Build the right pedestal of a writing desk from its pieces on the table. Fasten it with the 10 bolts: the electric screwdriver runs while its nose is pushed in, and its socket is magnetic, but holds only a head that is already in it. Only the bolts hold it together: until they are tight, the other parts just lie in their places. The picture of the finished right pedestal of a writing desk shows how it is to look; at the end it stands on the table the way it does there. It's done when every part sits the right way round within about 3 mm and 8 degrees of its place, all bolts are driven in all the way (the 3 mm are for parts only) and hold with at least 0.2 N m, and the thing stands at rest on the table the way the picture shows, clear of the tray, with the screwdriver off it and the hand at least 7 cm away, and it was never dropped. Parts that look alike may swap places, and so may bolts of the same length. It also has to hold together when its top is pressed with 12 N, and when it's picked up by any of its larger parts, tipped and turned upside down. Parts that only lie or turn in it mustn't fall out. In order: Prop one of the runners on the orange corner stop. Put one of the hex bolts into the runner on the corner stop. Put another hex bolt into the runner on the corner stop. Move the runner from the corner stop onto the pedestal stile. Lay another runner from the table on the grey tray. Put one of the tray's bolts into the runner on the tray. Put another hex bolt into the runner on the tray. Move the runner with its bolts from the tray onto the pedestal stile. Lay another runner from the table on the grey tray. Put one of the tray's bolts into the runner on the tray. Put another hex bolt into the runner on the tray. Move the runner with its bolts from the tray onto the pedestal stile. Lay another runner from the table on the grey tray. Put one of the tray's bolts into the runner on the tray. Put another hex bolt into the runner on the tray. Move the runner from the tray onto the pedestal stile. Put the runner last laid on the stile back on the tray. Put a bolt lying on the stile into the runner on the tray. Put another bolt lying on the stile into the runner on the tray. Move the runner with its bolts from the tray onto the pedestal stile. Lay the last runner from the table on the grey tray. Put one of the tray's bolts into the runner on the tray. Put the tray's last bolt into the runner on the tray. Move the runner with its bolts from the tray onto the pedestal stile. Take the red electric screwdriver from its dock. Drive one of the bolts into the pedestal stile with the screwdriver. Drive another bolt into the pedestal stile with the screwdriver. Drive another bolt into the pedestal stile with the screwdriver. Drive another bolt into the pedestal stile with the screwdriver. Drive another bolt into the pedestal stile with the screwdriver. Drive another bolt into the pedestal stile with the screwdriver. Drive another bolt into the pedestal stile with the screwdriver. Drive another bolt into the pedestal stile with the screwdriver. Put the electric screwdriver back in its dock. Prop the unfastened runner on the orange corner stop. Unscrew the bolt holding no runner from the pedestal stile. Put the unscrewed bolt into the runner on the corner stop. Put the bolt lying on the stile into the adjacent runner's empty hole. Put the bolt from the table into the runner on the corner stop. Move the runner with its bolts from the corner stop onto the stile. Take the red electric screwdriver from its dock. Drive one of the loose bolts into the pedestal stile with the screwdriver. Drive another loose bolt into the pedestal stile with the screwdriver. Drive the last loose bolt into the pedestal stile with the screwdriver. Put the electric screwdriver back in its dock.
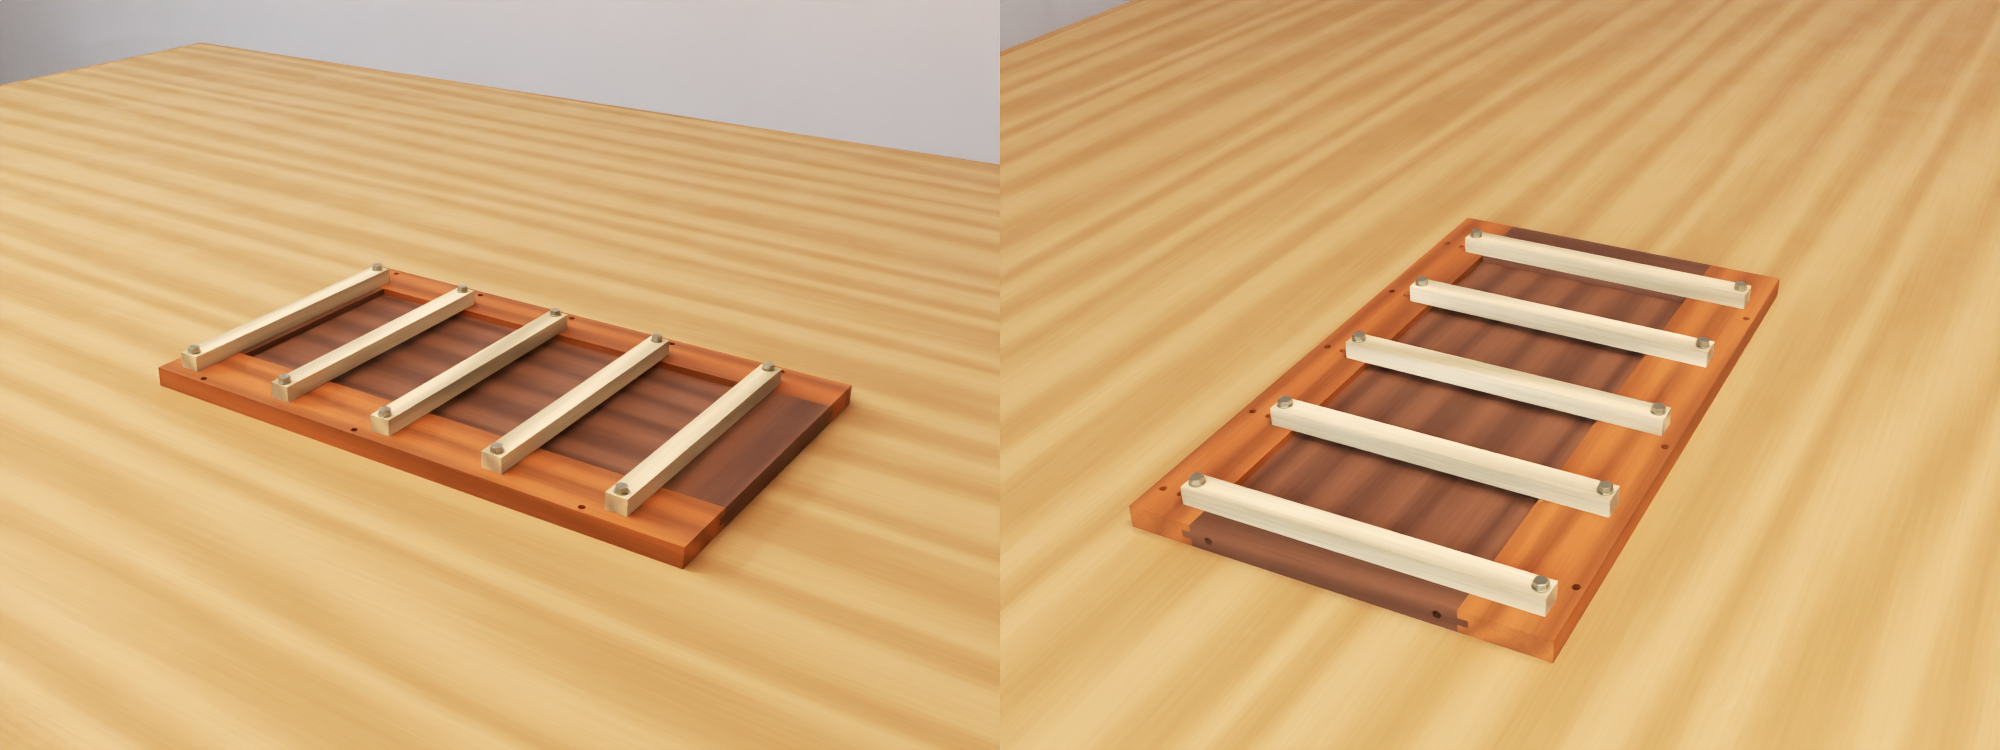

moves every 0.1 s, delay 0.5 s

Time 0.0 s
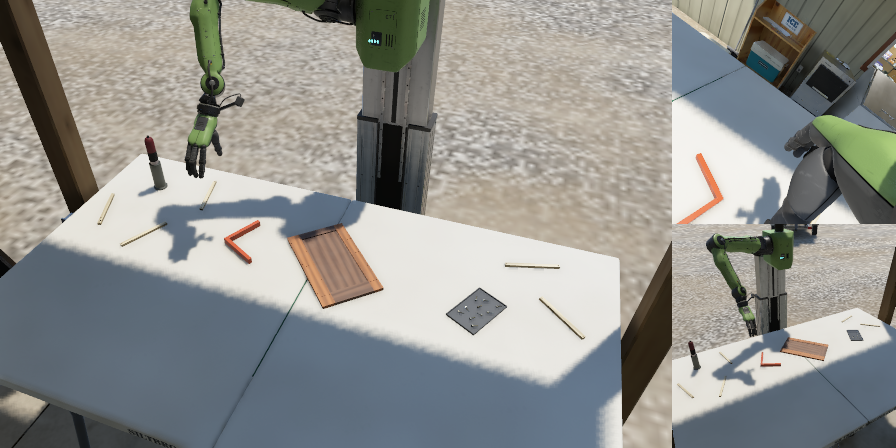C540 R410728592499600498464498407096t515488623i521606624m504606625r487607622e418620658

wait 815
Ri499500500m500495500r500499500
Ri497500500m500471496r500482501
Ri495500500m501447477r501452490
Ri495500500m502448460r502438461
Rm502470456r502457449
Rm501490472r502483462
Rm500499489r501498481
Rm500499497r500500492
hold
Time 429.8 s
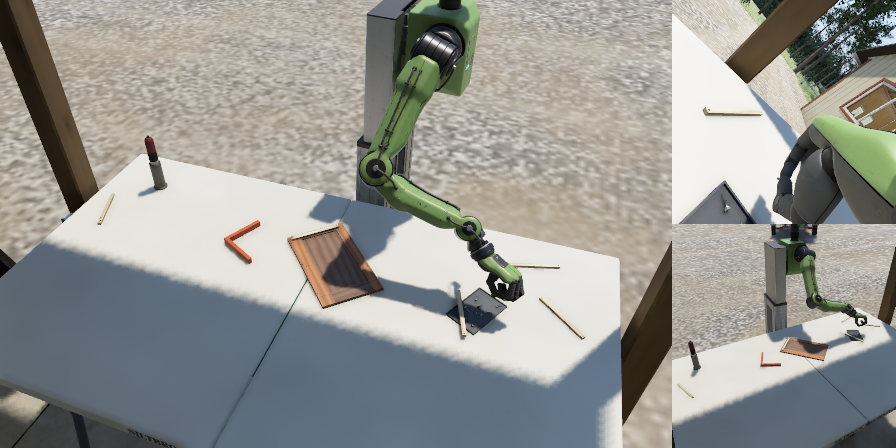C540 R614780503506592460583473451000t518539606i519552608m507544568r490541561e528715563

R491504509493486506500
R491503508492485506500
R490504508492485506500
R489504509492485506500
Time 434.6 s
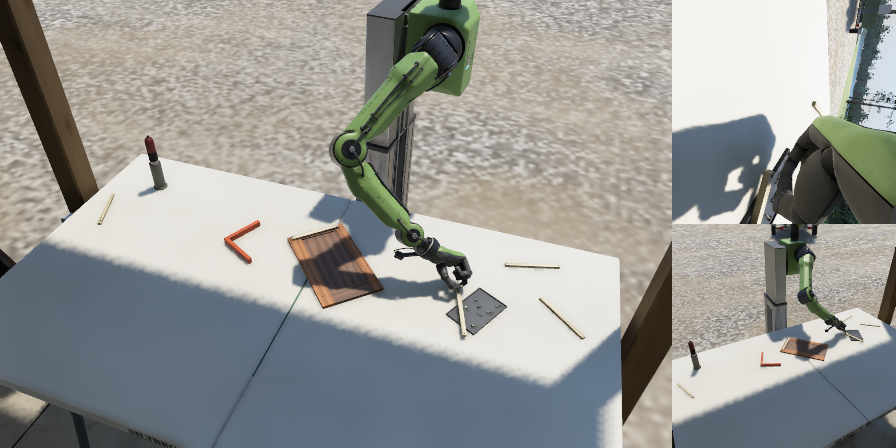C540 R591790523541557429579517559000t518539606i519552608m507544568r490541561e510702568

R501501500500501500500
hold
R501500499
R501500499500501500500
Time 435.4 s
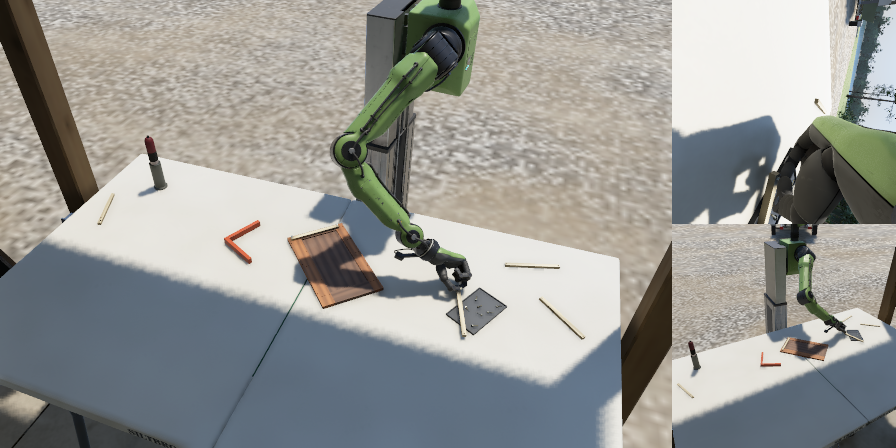C540 R591791523539557428581517557000t518539606i519552608m507544568r490541561e511704569

hold
hold
hold
hold
hold
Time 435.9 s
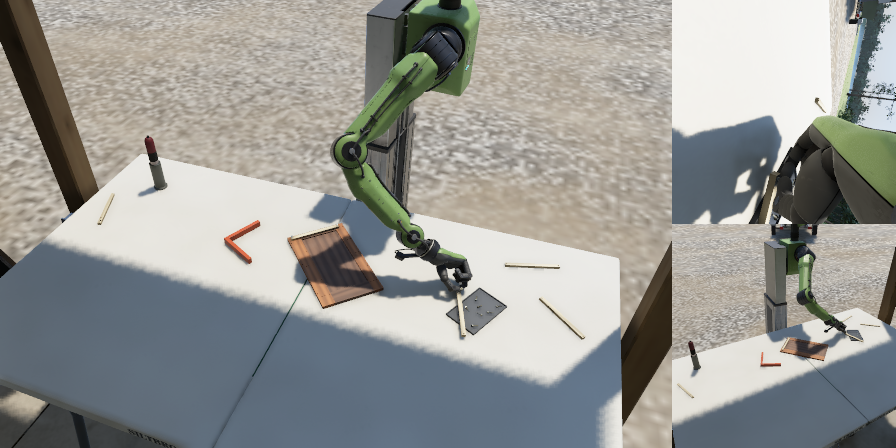C540 R591791523538557427581517556000t518539606i519552608m507544568r490541561e511704570

hold
hold
hold
hold
Ri500497498
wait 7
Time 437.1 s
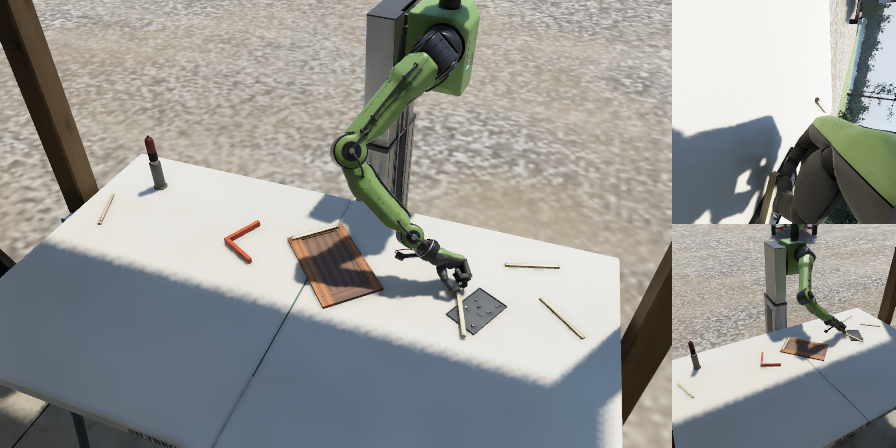C540 R591791523538557427581517556000t518539606i519552608m507544568r490541561e511704570

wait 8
R500500500499498498500
R500500500498496496500
R499500501498495495500
R499500501497495494500
R499500501497496494500t500501500
R499500500497497494500
R499500500497497493500
R499500500497497493500t500502499
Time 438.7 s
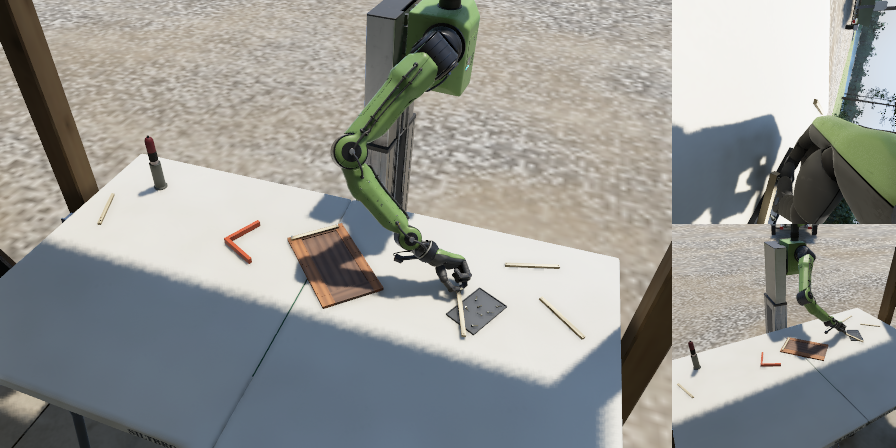C540 R591791523544554428579514559000t518539606i519552608m507544568r490541561e511705571

R499500501498498493500
R499500501498499494500
R499501501498499494500
R499501501498499495500
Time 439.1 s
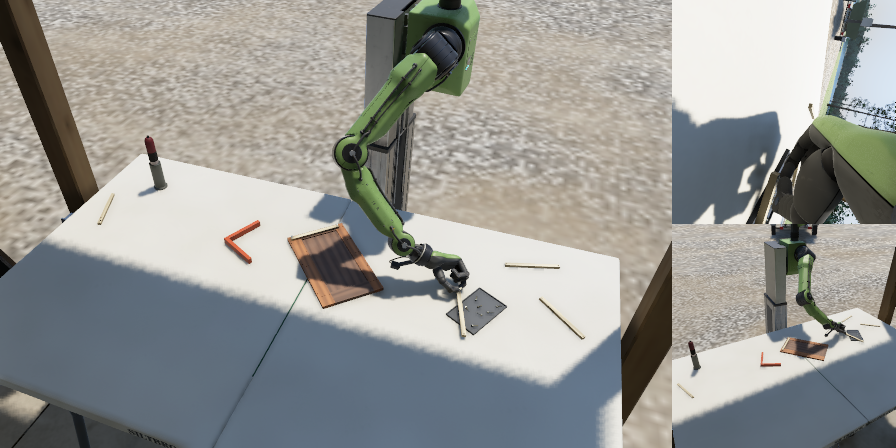C540 R591791523553546429577509563000t518539606i519552608m507544568r490541561e512708573

R500500500498500497500
R500500500499500499500
R500500500
hold
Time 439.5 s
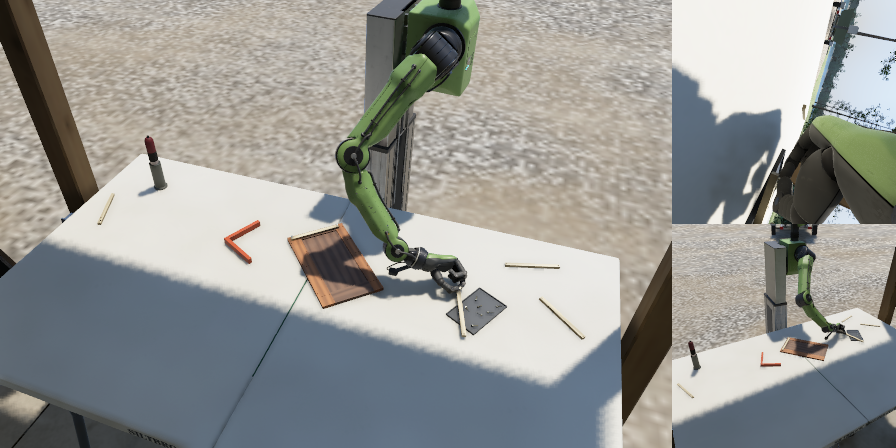C540 R591790523559538429576504565000t518539606i519552608m507544568r490541561e514711575

hold
hold
hold
hold
hold
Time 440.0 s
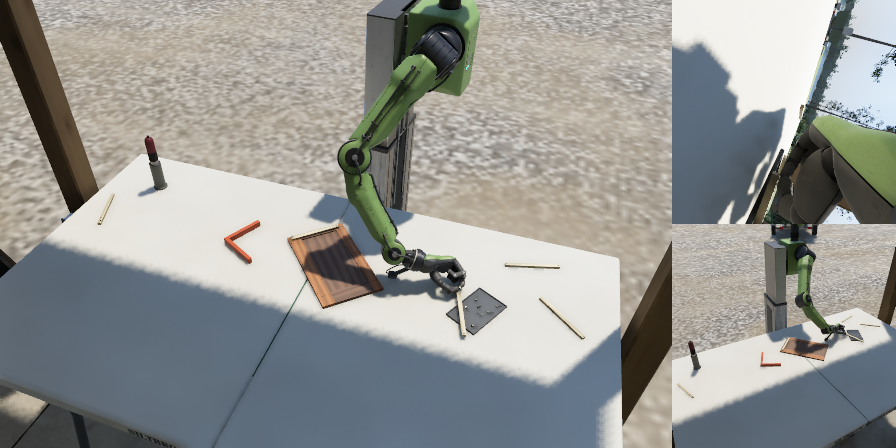C540 R590790523561535429575503566000t518539606i519552608m507544568r490541561e515713575

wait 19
Rt500501500i500498499
Ri500499500
Rt500499500i500501500
Rt500497500i500503500
hold
Rt500499500i499504500m500500502r500500502
Rr500499503
Rm500499503r500499504
Rm500499503
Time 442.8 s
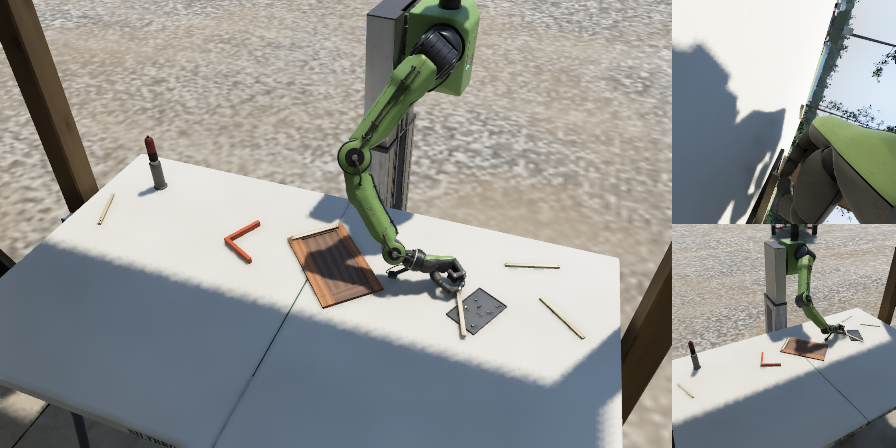C540 R591790523561535429575503566000t518539606i519552608m507544568r490541561e515713575

Rm500500502r500500502
R499499501m499500502
Rm499501502
R499499501500500500500t500498500i500502500
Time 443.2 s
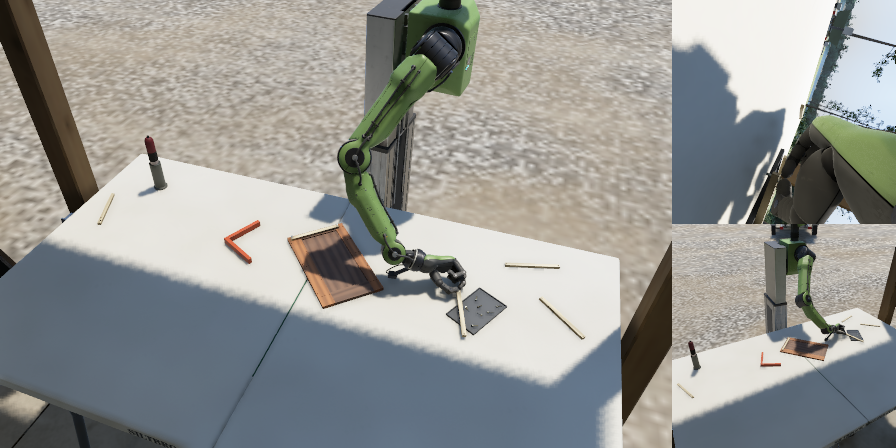C540 R590790523561535429575503566000t518537606i518557608m507543570r490540563e515713575

Rm500501501
R499499500500500500500t500496500i500503500
hold
R499498500500499500500
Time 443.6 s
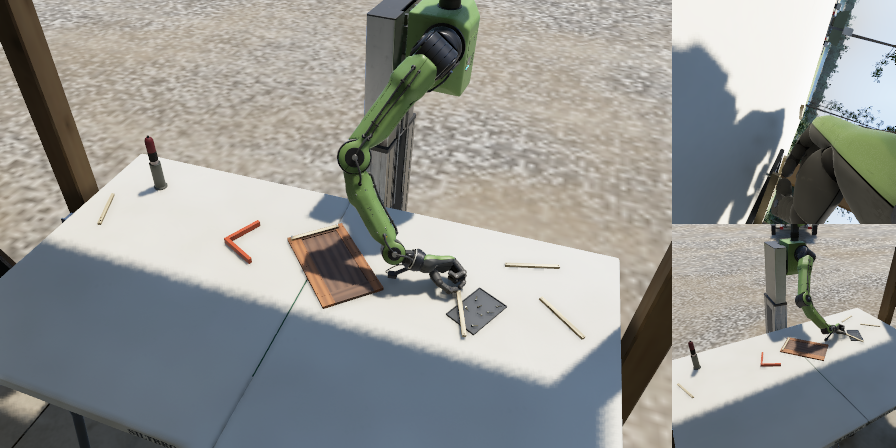C540 R590790523561536429575503566000t518537606i518557608m506543573r490540566e515712575

R499495500501498500500
R500492500501497500500
R500493500501497499500
R499495500500498499500
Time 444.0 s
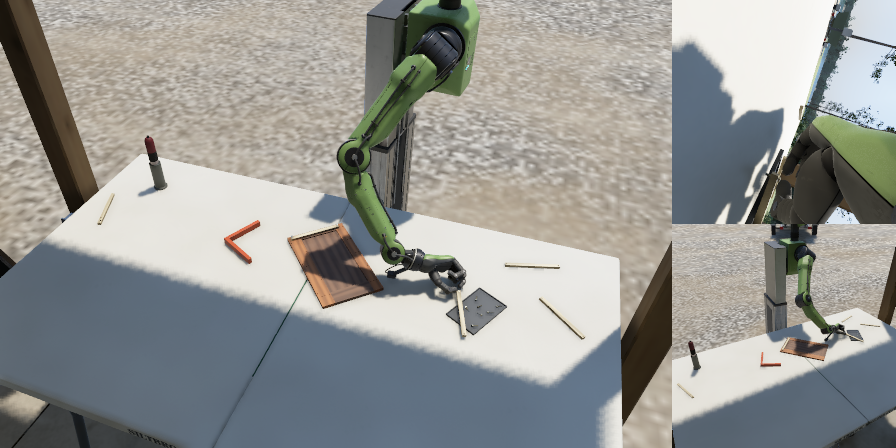C540 R590790523561536429575503566003t518534606i518560608m506544574r490540566e514712575

R499497500500499500500
hold
hold
hold
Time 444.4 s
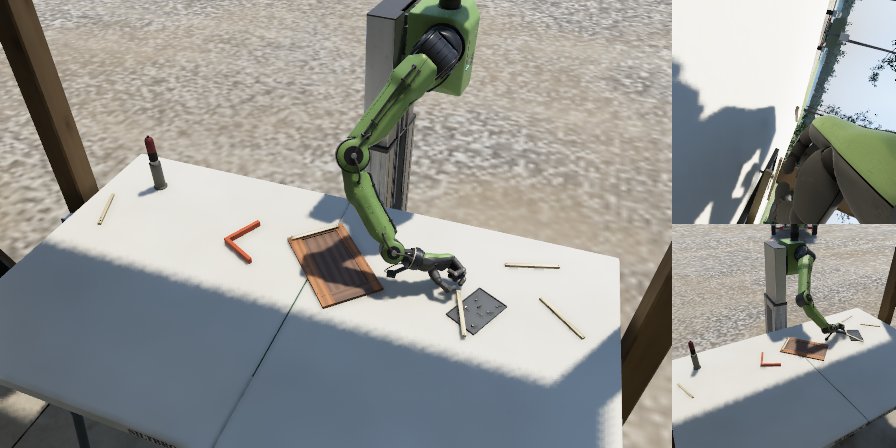C540 R590788524564536432572501569004t518533606i518560608m506544574r490540566e513710573

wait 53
R501499500501500500500
R502498498503501501500
R503498497507502503500
R505497495511504504500
R506497494513506505500
R506496493514507505500
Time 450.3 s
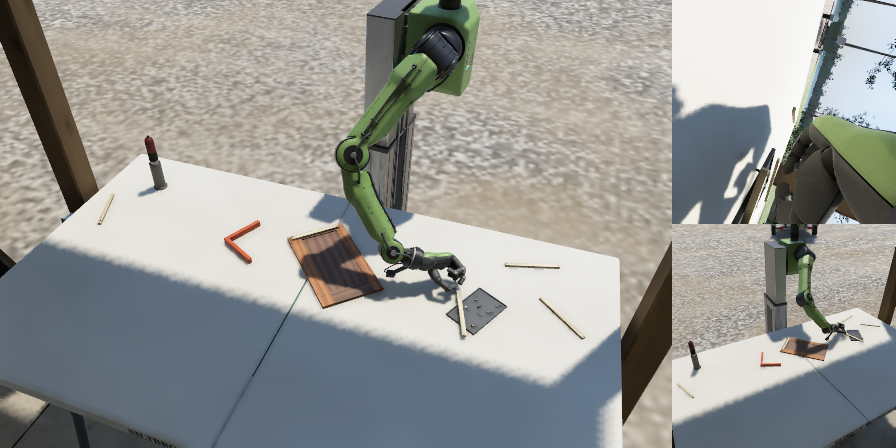C540 R590787524565536433572501570004t518533606i518561608m506544574r490540566e513709572

R506495493515508506500
R507495494515509506500
R507495494514510506500
R506495494513512506500t500501500
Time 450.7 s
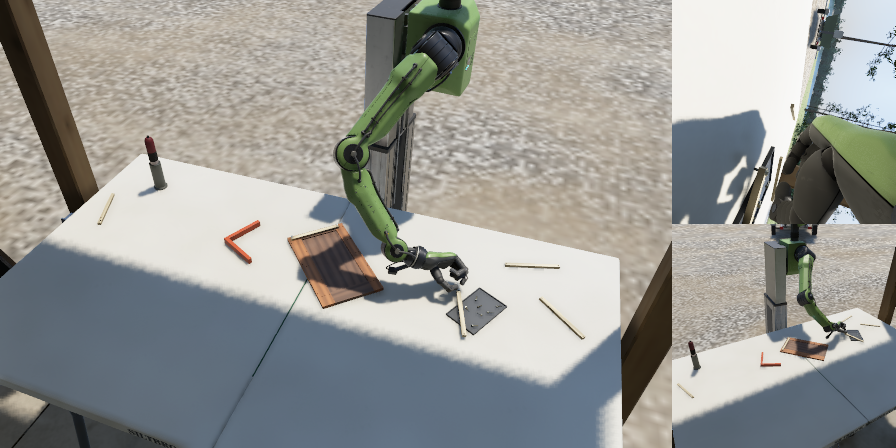C540 R591786522561545435574497567004t518533606i518561608m506544574r490540566e513706570

R506495494512513506500
R506495495510514506500
R505494495509514505500
R505494495509515504500
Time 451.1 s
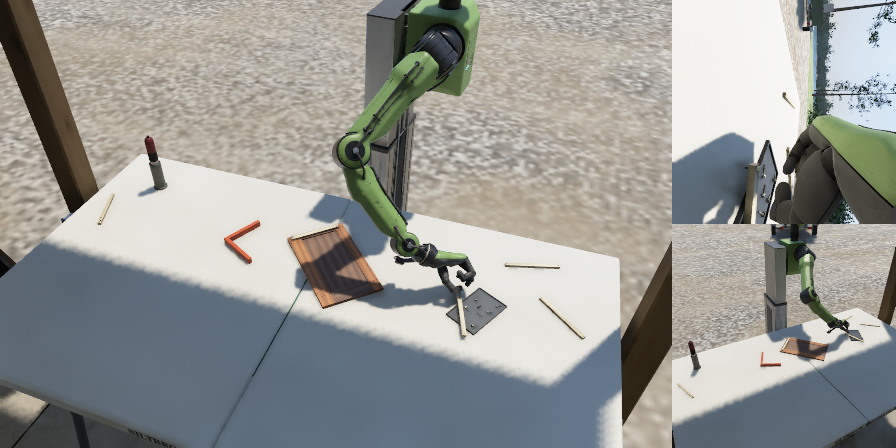C540 R593785519547566441583489554004t518533606i518561608m506544574r490540566e513699562

R505495495508517503500
R505495496506517503500
R505495496505517502500
R504495496505517500500
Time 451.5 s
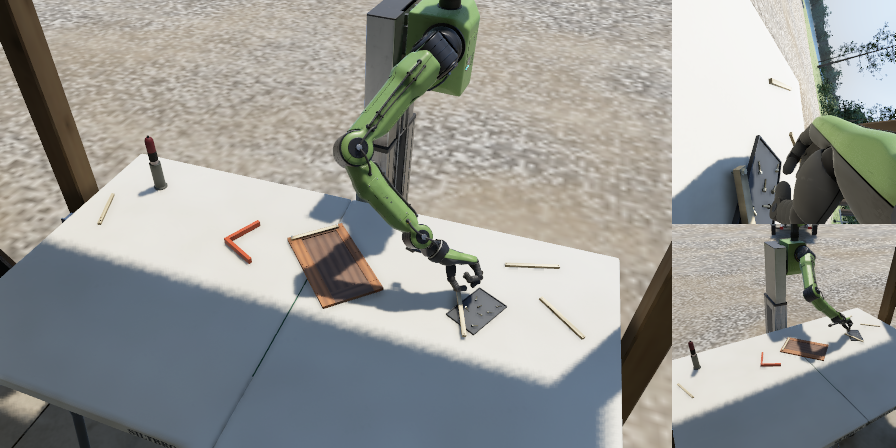C540 R595784517528579446593490534003t518534606i518561608m506544574r490540566e514695558

R504495496505518499500i500499499
R504495496505518499500
R503496497505518498500i500499500
R503496497505517497500
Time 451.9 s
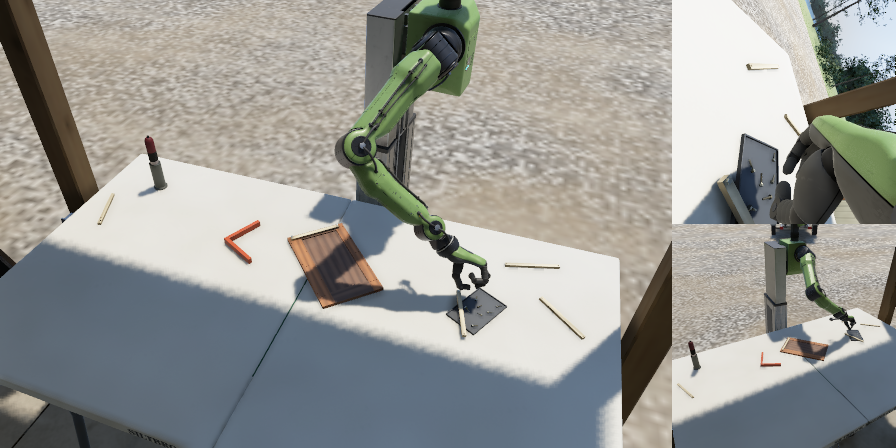C540 R596782514511586450599492509003t518534606i518561608m506544574r490540566e515694556

R503495497504517497500
R503496497504517497500
R503496497504517496500
R503495496504517495500
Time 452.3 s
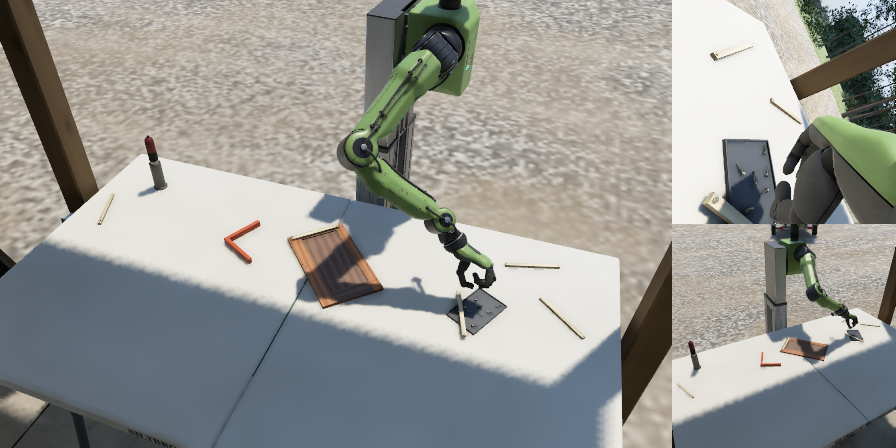C540 R597780513499590456598491481003t518534606i518560608m506544574r490540566e516695556

R503495496504518495500
R503495497504517494500
R503495497504517494500
R503495496503517494500
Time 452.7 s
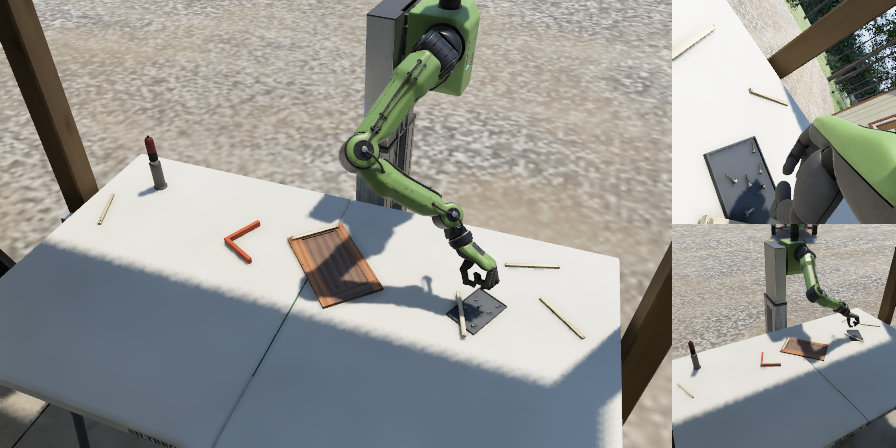C540 R598778511494593463589489456003t518534606i518560608m506544574r490540566e518698556

R502495496503517494500
R502494496503517494500
R502494497503517494500
R503495497503516493500
